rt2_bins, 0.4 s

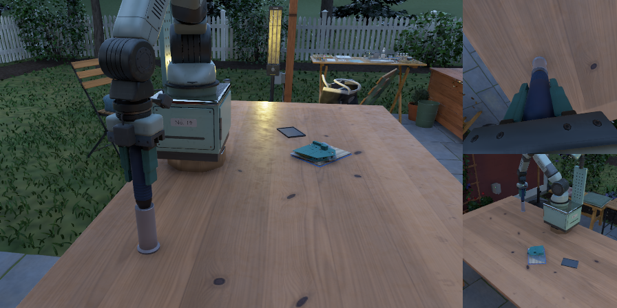R 0 -485 933, 1 0 -100, 98 -21 1, 35. Camera 261 -1102 1241, -12 92 -38, 99 13 0

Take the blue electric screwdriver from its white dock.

0 129 128 148 128 128 128 201
